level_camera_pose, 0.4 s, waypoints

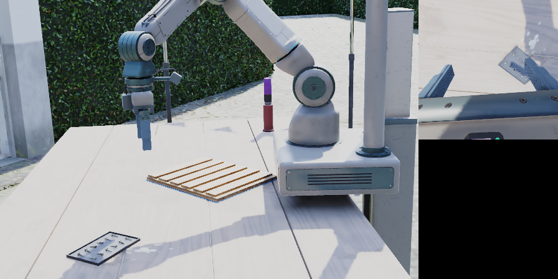R -174 352 1393, 0 100 0, 21 0 -98, 110. Base. Camera 574, -1 25 97, 100 4 0
R456588598500600500521500402110 B500500500

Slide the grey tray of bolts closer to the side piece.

R446606582500600500562500422110
